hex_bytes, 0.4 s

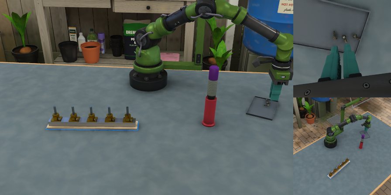R 490 625 1096, 0 100 1, 10 -1 99, 11. Camera 668, 0 50 87, 100 1 0

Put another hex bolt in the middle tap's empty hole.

7F485384280C7F97F2E16
